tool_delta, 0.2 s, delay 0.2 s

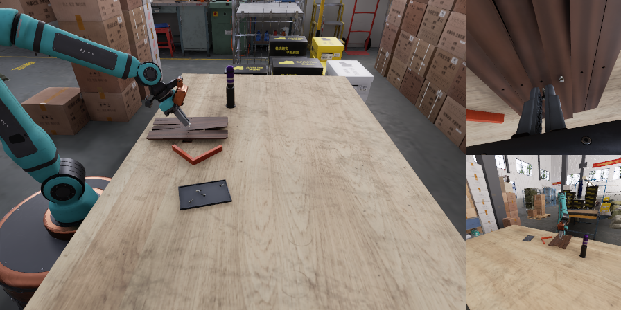R -190 520 963, 52 86 1, 0 0 100, 6. Base. Camera 572, -1 58 82, 100 1 0

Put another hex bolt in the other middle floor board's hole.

R507500507500500500494 B500500500
